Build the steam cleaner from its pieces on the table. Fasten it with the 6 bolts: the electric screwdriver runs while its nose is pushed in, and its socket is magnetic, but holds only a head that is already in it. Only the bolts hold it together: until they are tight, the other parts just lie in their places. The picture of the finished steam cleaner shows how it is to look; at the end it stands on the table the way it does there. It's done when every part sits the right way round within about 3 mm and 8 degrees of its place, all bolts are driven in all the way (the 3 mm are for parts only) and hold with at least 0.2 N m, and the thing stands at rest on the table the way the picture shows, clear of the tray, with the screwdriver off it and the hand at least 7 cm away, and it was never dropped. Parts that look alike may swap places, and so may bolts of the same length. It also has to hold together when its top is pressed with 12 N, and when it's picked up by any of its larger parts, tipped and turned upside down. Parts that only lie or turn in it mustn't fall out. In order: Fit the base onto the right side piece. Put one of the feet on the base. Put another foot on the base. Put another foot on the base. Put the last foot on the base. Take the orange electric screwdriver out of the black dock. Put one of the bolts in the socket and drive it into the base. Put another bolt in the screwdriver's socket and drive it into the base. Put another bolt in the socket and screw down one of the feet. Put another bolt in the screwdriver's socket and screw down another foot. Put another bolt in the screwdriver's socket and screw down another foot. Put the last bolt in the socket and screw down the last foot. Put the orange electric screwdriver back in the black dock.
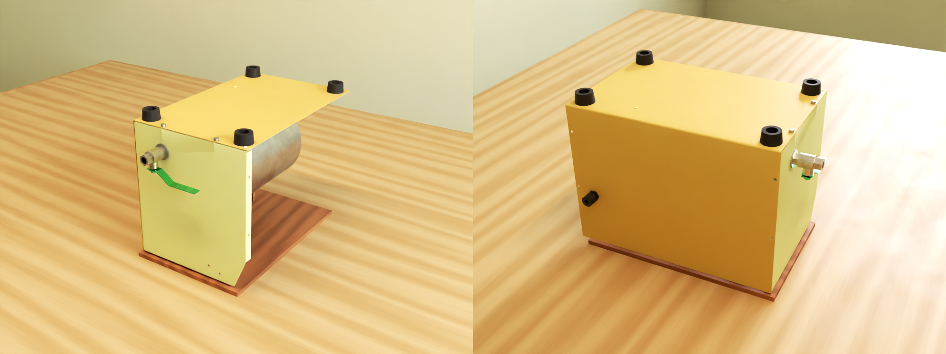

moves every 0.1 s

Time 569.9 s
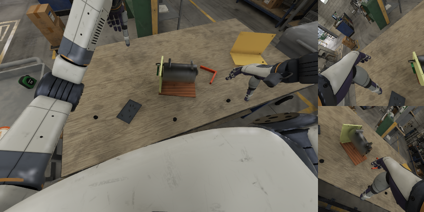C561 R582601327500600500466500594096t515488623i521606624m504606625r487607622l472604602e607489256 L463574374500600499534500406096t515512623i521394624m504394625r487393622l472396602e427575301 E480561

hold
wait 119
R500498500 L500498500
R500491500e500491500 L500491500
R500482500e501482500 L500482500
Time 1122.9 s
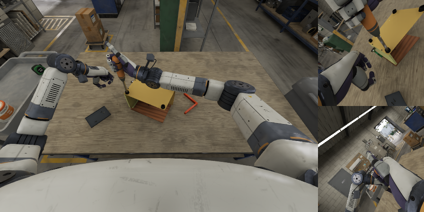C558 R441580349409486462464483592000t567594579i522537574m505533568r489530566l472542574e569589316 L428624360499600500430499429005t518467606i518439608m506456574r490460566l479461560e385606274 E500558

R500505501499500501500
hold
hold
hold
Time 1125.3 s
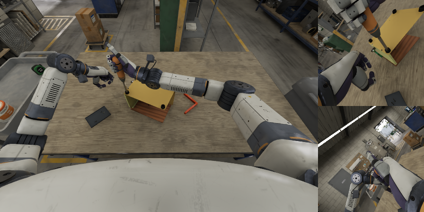C558 R441581350409485462464483592000t567594579i522537574m505532568r489530566l472542574e569589316 L428624360499600500430499429005t518467606i518439608m506456574r490460566l479461560e385606274 E500558

hold
R500505501
hold
hold
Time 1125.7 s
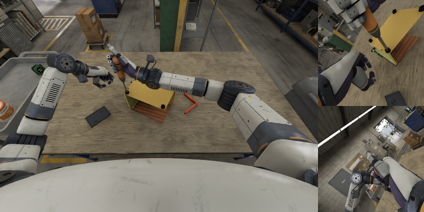C558 R441581350409485462464483592000t567594579i522537574m505532568r489530566l472542574e569590316 L428624360499600500430499429005t518467606i518439608m506456574r490460566l479461560e385606274 E500558

hold
hold
hold
hold
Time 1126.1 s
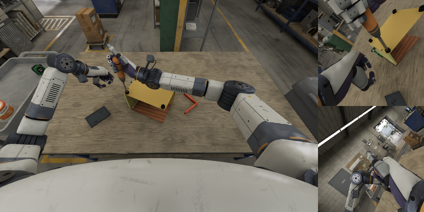C558 R441581350409485462464483592000t567594579i522537574m505532568r489529565l472541574e569590316 L428624360499600500430499429005t518467606i518439608m506456574r490460566l479461560e385606274 E500558

R501505501r500503494
R501505501i500500495m500503493l500500497
hold
hold
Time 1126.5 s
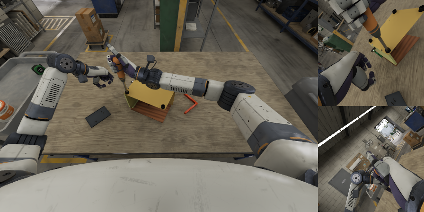C558 R441581349409485462464483592000t567594579i521537574m505532568r489529565l472541573e569590316 L428624360499600500430499429005t518467606i518439608m506456574r490460566l479461560e385606274 E500558

hold
hold
Re498513493
hold
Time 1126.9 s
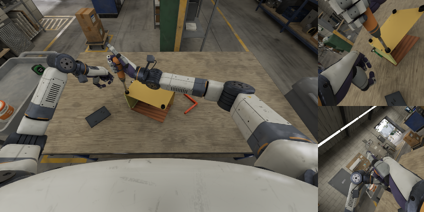C558 R441581349409485462464483592000t567594579i521537574m505532568r489529565l472541573e569591315 L428624360499600500430499429005t518467606i518439608m506456574r490460566l479461560e385606274 E500558

hold
hold
hold
hold
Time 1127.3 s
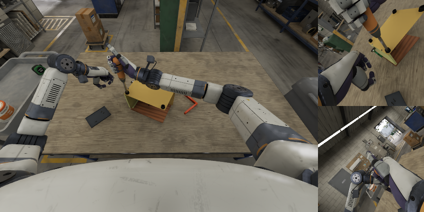C558 R441582349409485462464483592000t567594579i521537574m505532568r489529565l472541573e569593315 L428625360499600500430499429005t518467606i518439608m506456574r490460566l479461560e385606273 E500558

hold
hold
hold
hold
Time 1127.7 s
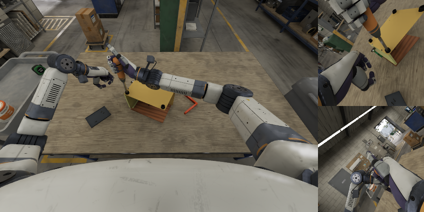C558 R441582349409485462464483592000t567594579i521537574m505532568r489529565l472541573e569593315 L428625360499600500430499429005t518467606i518439608m506456574r490460566l479461560e385606273 E500558

hold
hold
hold
hold
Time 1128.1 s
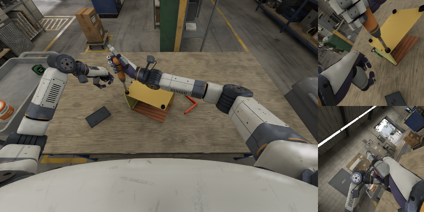C558 R441582349409485462464483592000t567594579i521537574m505532568r489529565l472541573e569593315 L428625360499600500430499429005t518467606i518439608m506456574r490460566l479461560e385606273 E500558

hold
hold
hold
hold
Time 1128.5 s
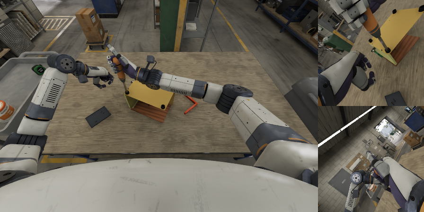C558 R441582349409485462464483592000t567594579i521537574m505532568r489529565l472541573e569593315 L428625360499600500430499429005t518467606i518439608m506456574r490460566l479461560e385606273 E500558

hold
hold
hold
hold
